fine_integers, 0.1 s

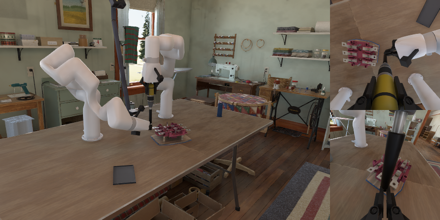R 382 -163 879, -11 92 -38, 97 18 14, 5. L 375 -140 1087, -4 2 -100, -24 -97 -1, 36. Camera 1310 -1024 1345, -66 70 -28, 72 69 3
38164,-16285,87865,-12746,-16799,-10208,477,37486,-14020,108703,-31059,3747,628,3584

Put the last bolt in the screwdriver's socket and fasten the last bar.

38098,-16390,87990,-13192,-16232,-9357,0,37599,-14035,108615,-30367,7420,812,2015
